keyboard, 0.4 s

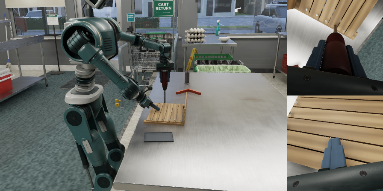R 73 597 1526, 75 64 18, 22 1 -98, 0. L 127 451 1654, 0 100 1, -100 0 -9, 37. Base. Camera 631, -1 32 95, 100 2 0

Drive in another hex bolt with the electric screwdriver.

L> a1 f8 w1 x37
